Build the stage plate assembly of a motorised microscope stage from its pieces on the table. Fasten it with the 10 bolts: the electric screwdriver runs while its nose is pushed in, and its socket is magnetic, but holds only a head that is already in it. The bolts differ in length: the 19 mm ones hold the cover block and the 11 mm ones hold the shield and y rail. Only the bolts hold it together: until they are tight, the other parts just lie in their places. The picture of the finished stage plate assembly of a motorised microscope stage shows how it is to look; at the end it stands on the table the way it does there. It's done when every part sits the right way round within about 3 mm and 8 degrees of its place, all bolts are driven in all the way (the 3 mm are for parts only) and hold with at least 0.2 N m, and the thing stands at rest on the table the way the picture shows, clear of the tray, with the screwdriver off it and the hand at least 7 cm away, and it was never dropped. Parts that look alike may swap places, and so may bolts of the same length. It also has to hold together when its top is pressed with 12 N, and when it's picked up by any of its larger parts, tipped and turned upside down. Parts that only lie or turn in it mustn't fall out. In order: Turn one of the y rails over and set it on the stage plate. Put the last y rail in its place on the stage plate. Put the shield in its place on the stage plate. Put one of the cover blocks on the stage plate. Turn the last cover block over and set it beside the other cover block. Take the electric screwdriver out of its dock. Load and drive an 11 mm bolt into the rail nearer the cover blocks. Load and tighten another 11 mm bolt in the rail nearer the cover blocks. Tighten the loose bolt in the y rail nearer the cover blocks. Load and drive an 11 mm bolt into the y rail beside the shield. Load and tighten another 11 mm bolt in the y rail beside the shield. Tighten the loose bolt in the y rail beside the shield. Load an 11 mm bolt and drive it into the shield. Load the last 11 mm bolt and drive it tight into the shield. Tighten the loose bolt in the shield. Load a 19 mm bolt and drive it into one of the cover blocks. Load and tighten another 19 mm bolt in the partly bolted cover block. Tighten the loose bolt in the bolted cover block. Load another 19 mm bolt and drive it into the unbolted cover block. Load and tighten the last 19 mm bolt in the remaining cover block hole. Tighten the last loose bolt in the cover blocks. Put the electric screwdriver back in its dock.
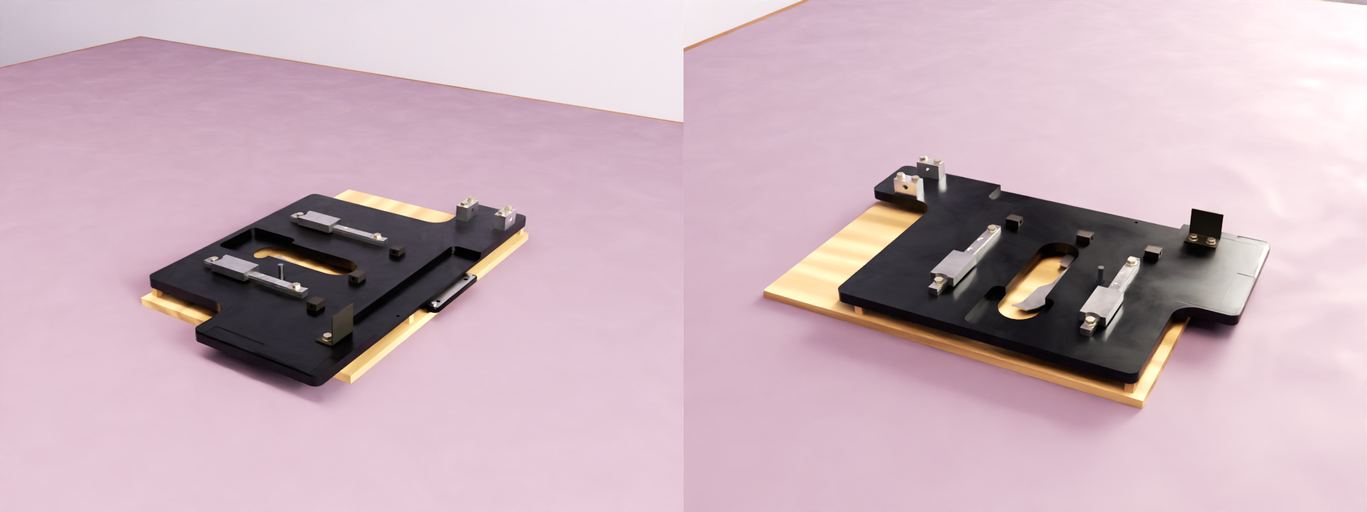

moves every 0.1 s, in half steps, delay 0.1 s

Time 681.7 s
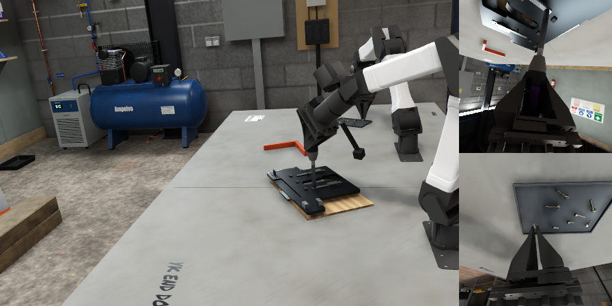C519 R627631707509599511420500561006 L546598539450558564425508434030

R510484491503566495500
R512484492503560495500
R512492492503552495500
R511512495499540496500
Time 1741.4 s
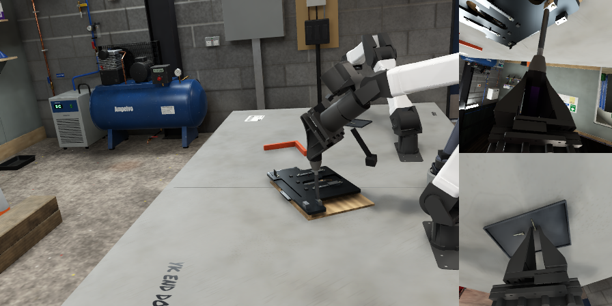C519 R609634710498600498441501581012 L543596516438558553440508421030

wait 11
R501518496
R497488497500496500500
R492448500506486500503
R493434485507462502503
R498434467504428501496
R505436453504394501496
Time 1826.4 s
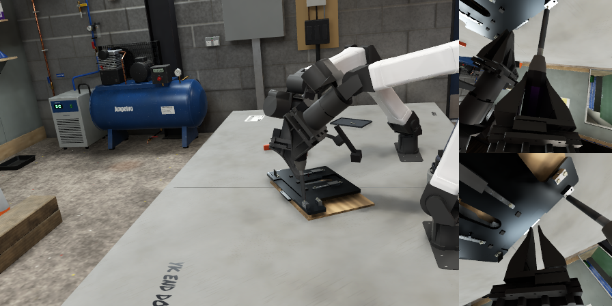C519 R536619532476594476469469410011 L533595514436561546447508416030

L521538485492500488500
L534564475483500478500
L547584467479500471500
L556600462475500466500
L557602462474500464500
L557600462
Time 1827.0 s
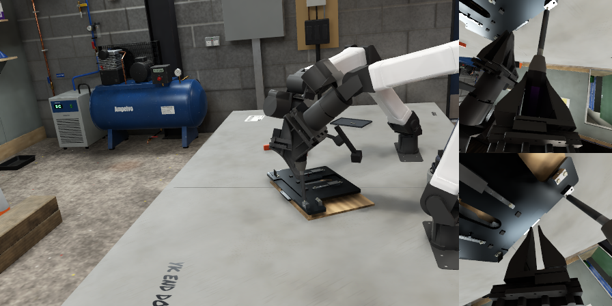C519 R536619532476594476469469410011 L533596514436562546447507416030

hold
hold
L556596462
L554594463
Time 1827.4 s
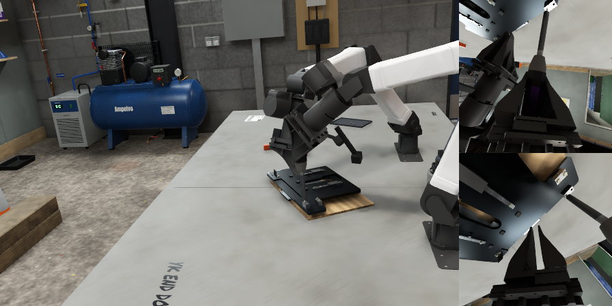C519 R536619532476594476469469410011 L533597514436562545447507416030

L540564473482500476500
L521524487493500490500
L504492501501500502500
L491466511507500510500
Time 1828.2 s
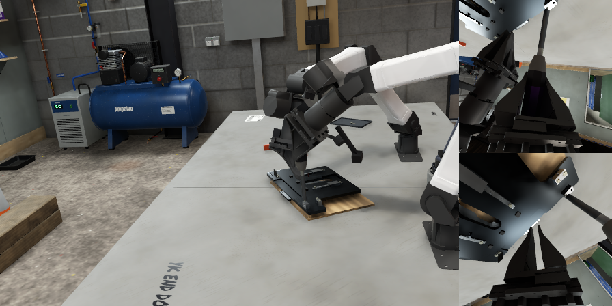C519 R536619532476594476469469410011 L533595514435561546447508415030

hold
hold
hold
hold
hold
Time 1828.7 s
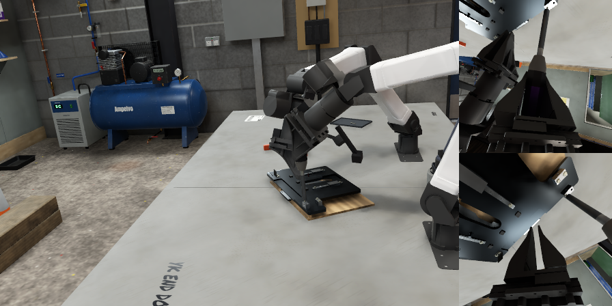C519 R536619532476594476469469410011 L533595514435561546447508416030

hold
hold
hold
hold
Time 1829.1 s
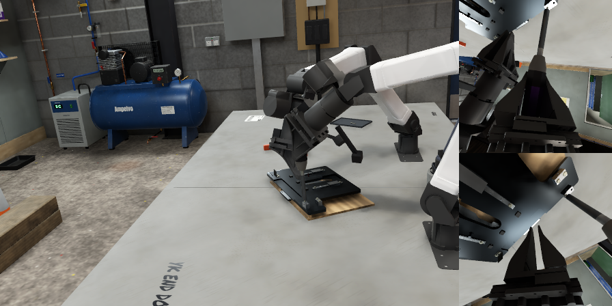C519 R536619532476594476469469410011 L533595514435561546447508416030

hold
hold
hold
hold
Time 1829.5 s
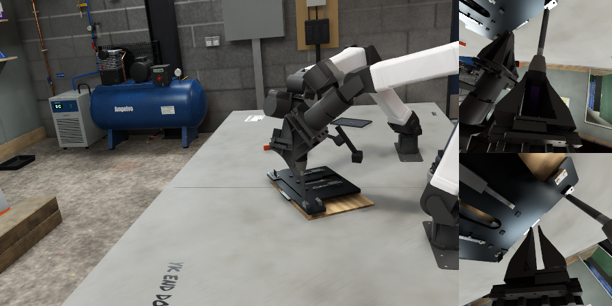C519 R536619532476594476469469410011 L533595514435561546447508416030

hold
hold
hold
hold
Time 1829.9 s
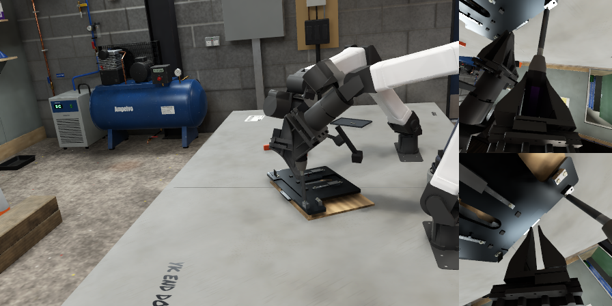C519 R536619532476594476469469410011 L533595514435561546447508416030

hold
hold
hold
hold
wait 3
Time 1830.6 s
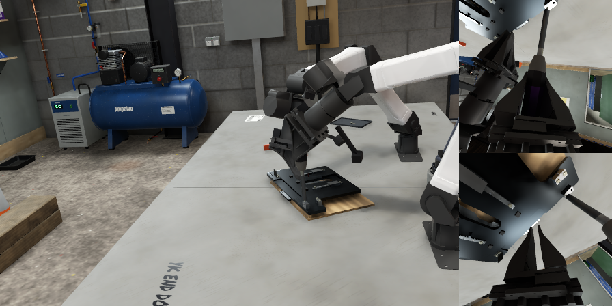C519 R536619532476594476469469410011 L533595514435561546447508416030

hold
hold
hold
hold
hold
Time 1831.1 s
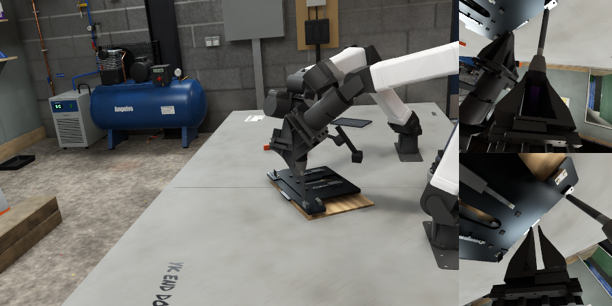C519 R536619532476594476469469410011 L533595514435561546447508416030

hold
hold
hold
hold
hold
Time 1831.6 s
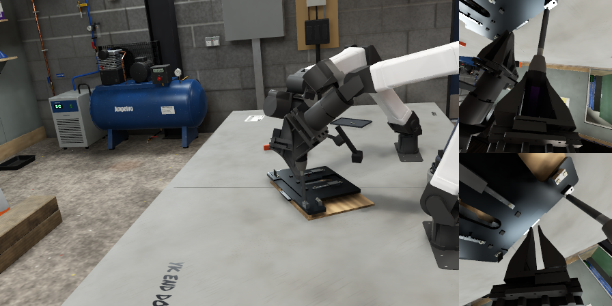C519 R536619532476594476469469410011 L533595514435561546447508416030

hold
hold
hold
hold
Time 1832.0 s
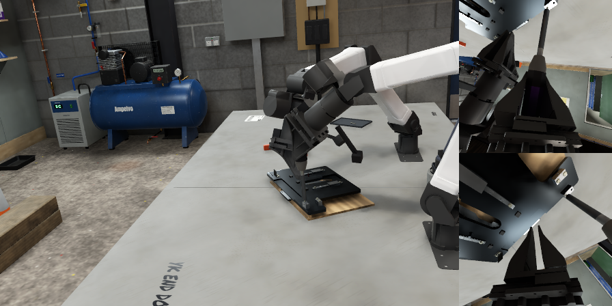C519 R536619532476594476469469410011 L533595514435561546447508416030

hold
hold
hold
hold
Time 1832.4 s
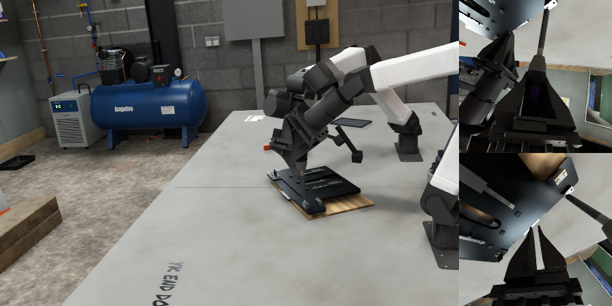C519 R536619532476594476469469410011 L533595514435561546447508416030

hold
hold
hold
hold
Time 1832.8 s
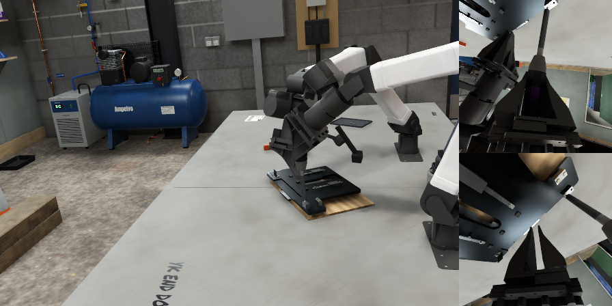C519 R536619532476594476469469410011 L533595514435561546447508416030

hold
hold
hold
hold
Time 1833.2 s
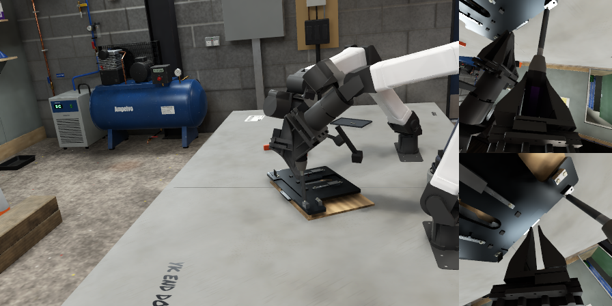C519 R536619532476594476469469410011 L533595514435561546447508416030

hold
hold
hold
hold
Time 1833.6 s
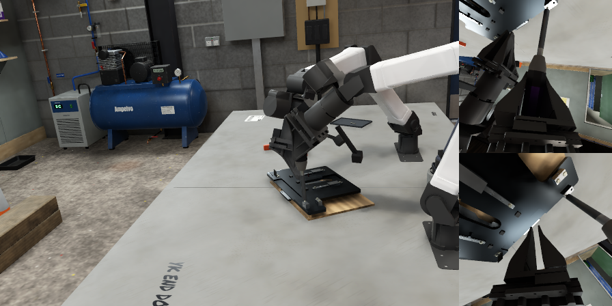C519 R536619532476594476469469410011 L533595514435561546447508416030

hold
hold
hold
hold
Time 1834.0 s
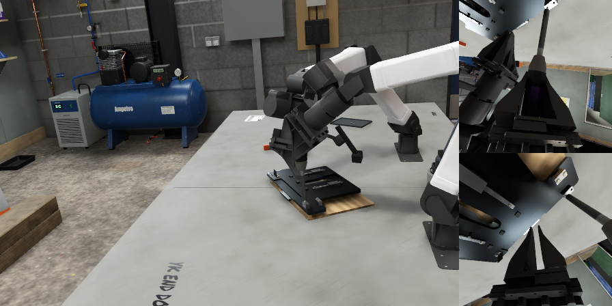C519 R536619532476594476469469410011 L533595514435561546447508416030

hold
hold
hold
hold
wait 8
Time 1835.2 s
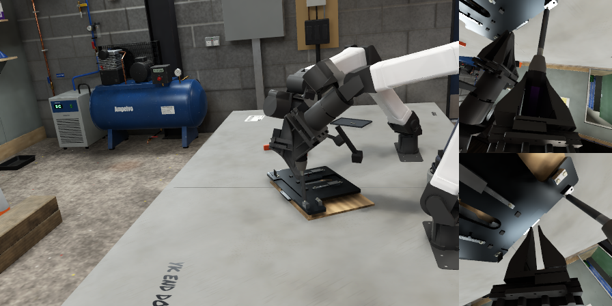C519 R536619532476594476469469410011 L533595514435561546447508416030

hold
hold
hold
hold
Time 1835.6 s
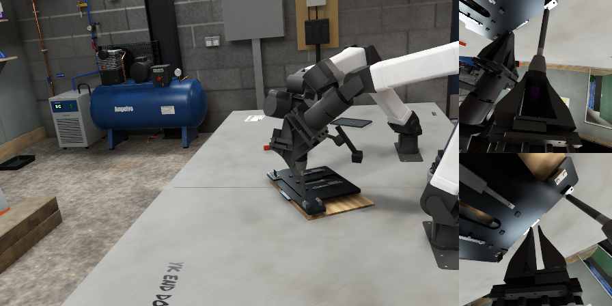C519 R536619532476594476469469410011 L533595514435561546447508416030

hold
hold
hold
hold
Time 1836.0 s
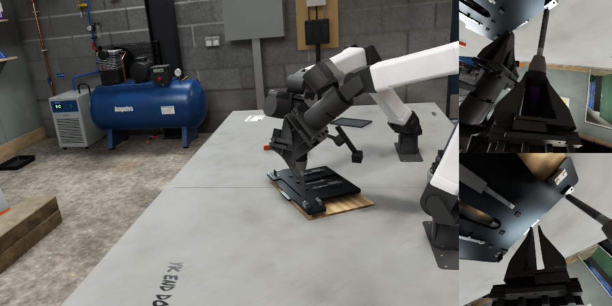C519 R536619532476594476469469410011 L533595514436561546447508416030

hold
hold
hold
hold
hold
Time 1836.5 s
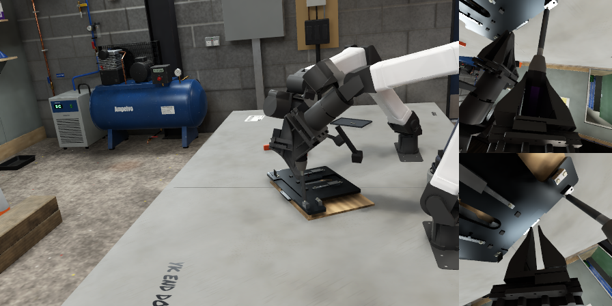C519 R536619532476594476469469410011 L533595514436561546447508416030

hold
hold
hold
R491510497 L487464512
R495492512499500502500 L486446515510502512500
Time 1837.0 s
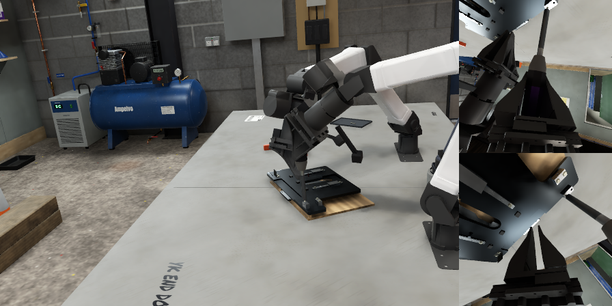C519 R536619532476594476469469410011 L533595514436561546447508416030

R502468533495498504500 L486422515
R507456565 L484404515
R513448598498498501500 L484392515510502514500
R496442626499502502500 L484398515
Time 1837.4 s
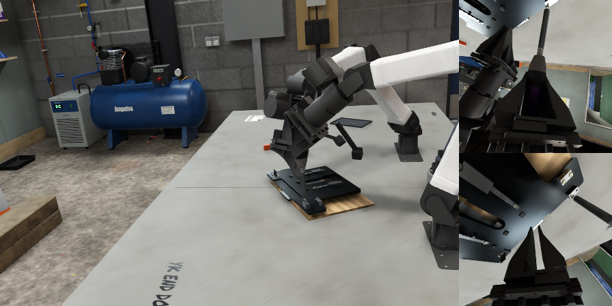C519 R537620536478595477468470410011 L533591514435561546447508416030

R478448640502504506505 L489424512507504510500
R466478652507504502500 L496450507
R462514660516504497497 L496464507
R467530662517504493500
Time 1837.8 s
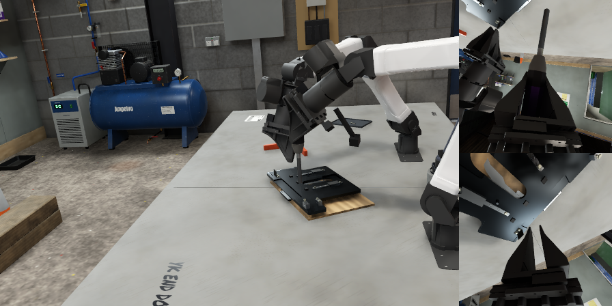C519 R531614555473594479464470412016 L532584514434558547447508416030

R477530666519504492500
R486532667518504490507
R496532668517502488500
R505532668515502487500
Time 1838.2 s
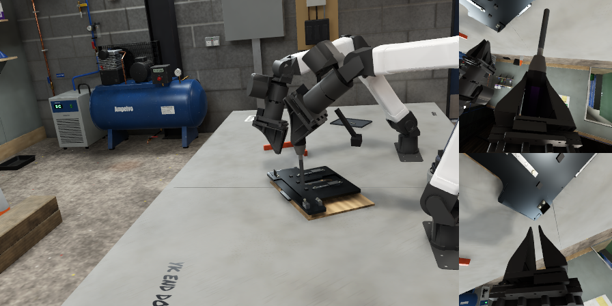C519 R525615578472595485459475412013 L533585514435560546447508416030

R514532663514502485500
R519532661514502483500
R527530659514502483500
R535530659511502482500
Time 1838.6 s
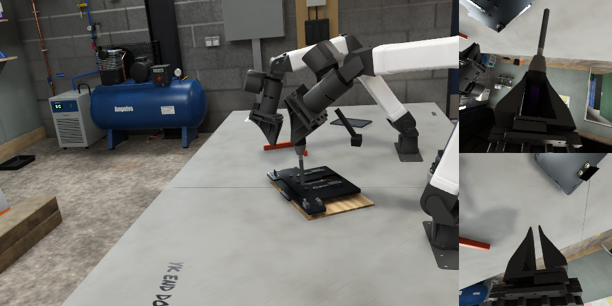C519 R524616601473596492454480413013 L533585514435560546447508416030

R544526660511504482500
R549520663510504484500
R555518663510504484500
R560520657507502483500
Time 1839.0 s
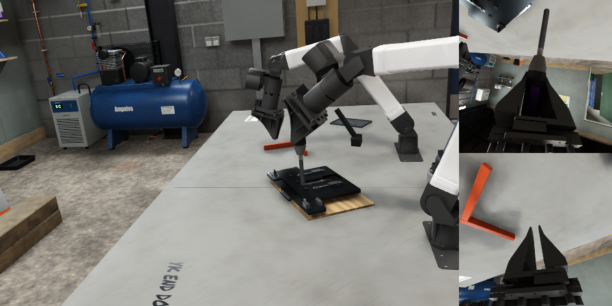C519 R528618623477597497449485415013 L533585514435560546447508416030

R566522651507502483500
R573522645506502484500
R578518641506502484500
R583514638504502484500
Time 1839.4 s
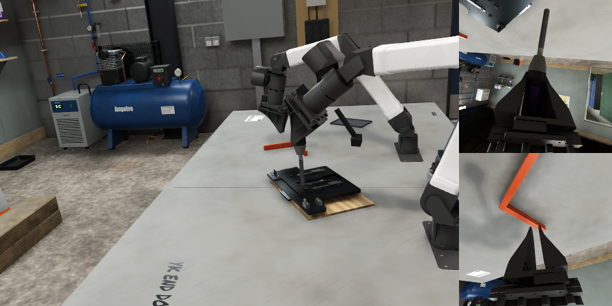C519 R536619645481598501444490418013 L533585514435560546447508416030

R589516636504502484500
R597518629501500483500
R603516626501500483500
R611514619499500484500
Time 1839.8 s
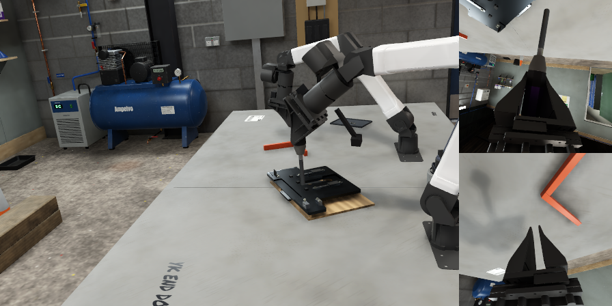C519 R548620664486599503439494421013 L533585514435560546447508416030

R616512615500500485500
R621512610500502485500
R627514604498502486500
R633514596495502485500
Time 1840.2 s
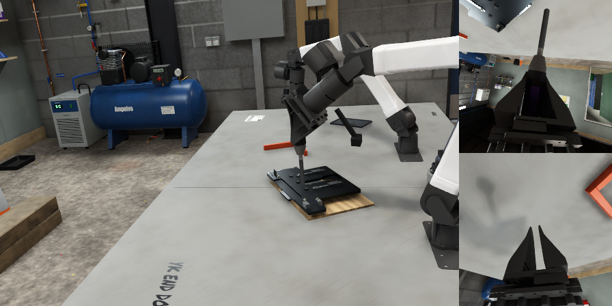C519 R563620681490599504436497424013 L533585514435560546447508416030

R639514588493500485500
R646514581492500486500
R650510576492500486500
R652506569492500488500
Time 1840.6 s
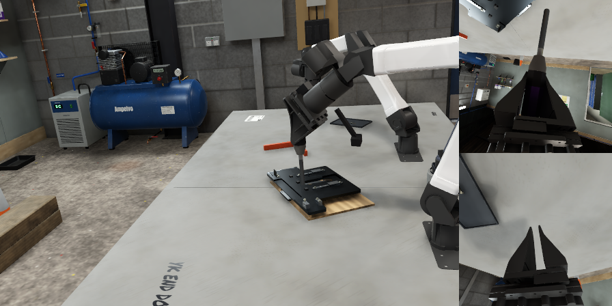C519 R582621694494600503432498427013 L533585514435560546447508416030

R652504561492500488500
R645512550490500488500
R635526539491498490500
R608546526491496490500
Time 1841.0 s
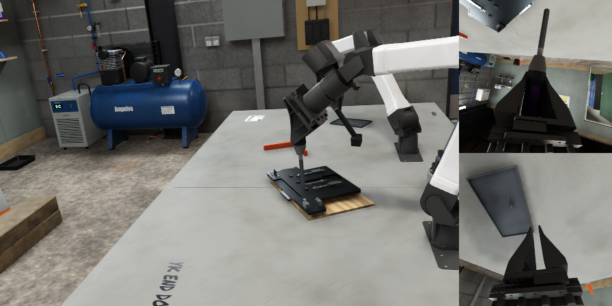C519 R603621703498600501428499430013 L533585514435560547447508416030

R579560514491496492500
R549572504
R527578500
R511570503
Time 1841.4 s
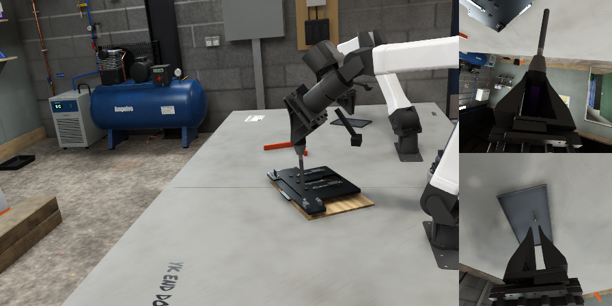C519 R614625704500600498428499431013 L533585514435560547447508416030

R504560505
R502546508
hold
hold
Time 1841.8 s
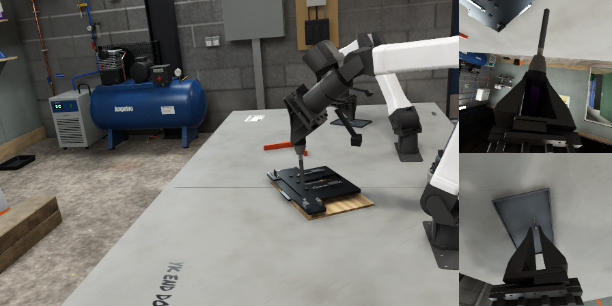C519 R615631704500600498428498430013 L533585514435560547447508416030

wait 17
R505524496
hold
hold
hold
hold
hold
hold
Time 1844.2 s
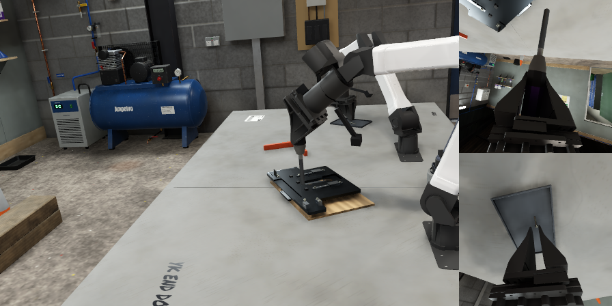C519 R614631705500600499428499430013 L533584514435560547447508416030

hold
R505524496
R496528493494502500500
R489532491492504502500
R487536491492506502500
R487538491
R487536491494506502500
hold
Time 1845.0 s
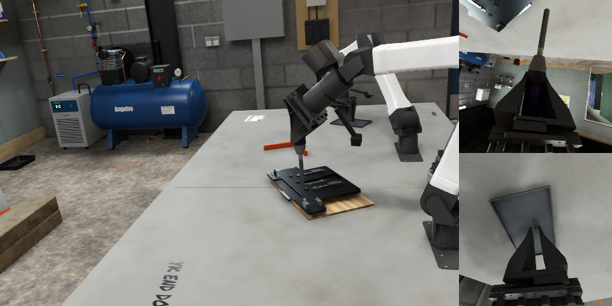C519 R614632705499600498427498431013 L533584514435560547447508416030

R489532491495504504500
R489530491495504504500
R489530493
hold
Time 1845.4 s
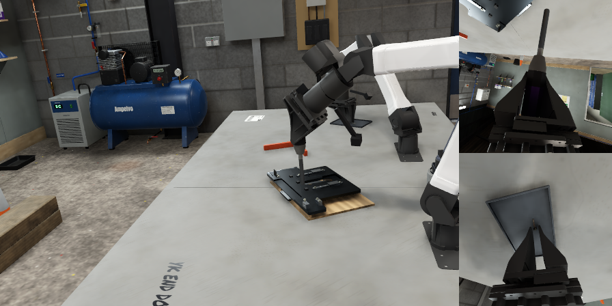C519 R613634705499600498426498432013 L533584514435560547447508416030

hold
hold
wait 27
R493524492496502501497
R493524492496502501497
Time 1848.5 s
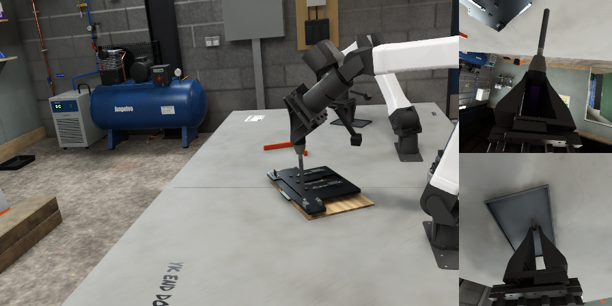C519 R613634705498600498426497432013 L533584514435560547447508416030

R493524492494502500497
hold
R491522492494502502500
hold
R491522492494502502497
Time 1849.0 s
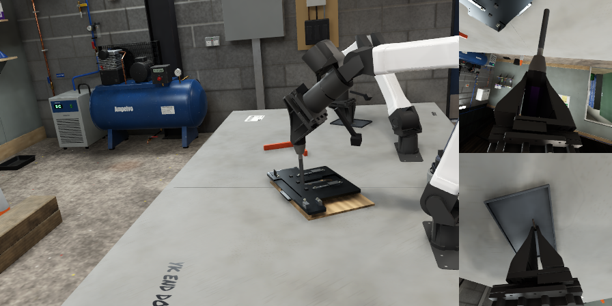C519 R613634705499600498426498432006 L533584514435560547447508416030

hold
hold
R491522490494502502506
hold
hold
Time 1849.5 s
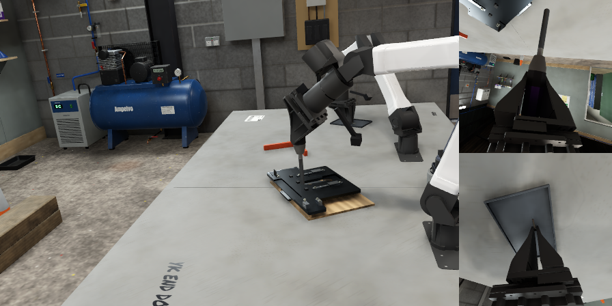C519 R613634705499600498426498432006 L533584514435560547447508416030

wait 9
R492504494499496502500
R492472502505486503500
R495458504507474504500
R496464501507458504500
R498466501507446504500
R498470499507438504500
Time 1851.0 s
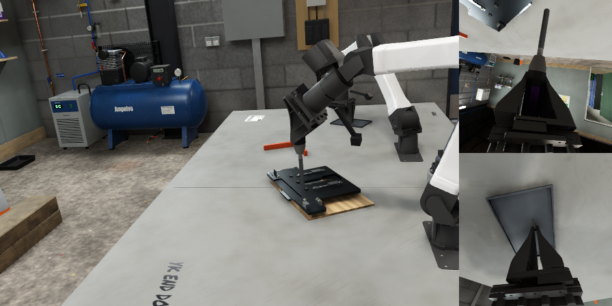C519 R613633705499600499432498427006 L533584514435560547447508416030

R496478495505434503500
R495484497505432503500
R494486502506430505500
R493486506506430505500
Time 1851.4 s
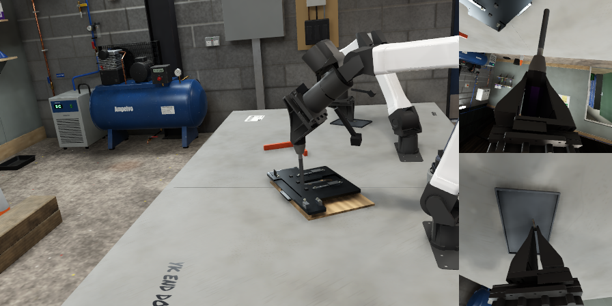C519 R614632704499600498453498412006 L533584514435560547447508416030

R492484509508434506500
R488484510508438506500
R489496505506448505500
R490518501499460502500
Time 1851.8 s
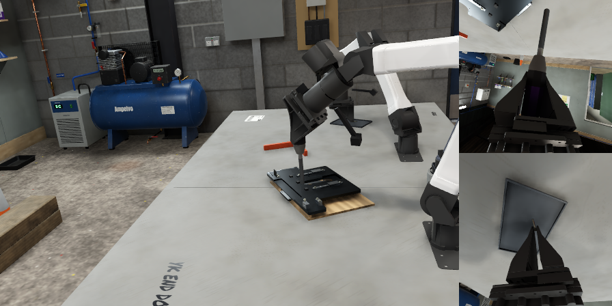C519 R614632704499600498478497403006 L533584514435560547447508416030

R494530500496472501500
R494530500
R494530500
R495530497
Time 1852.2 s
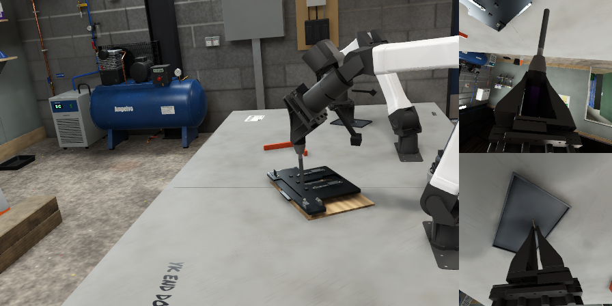C519 R614634704499600497489497401006 L533584514435560547447508416030

hold
hold
R494524495496496501500
hold
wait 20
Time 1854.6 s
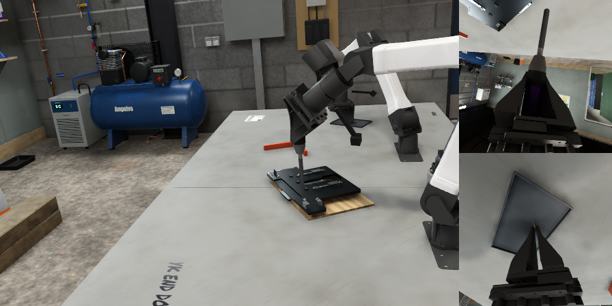C519 R614634704499600497490497400006 L533584514435560547447508416030

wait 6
R496520495496498501500
R499518496496500499500
R501518496
R501520496496500499514
R501520496496500499503
R498522507500500500496
hold
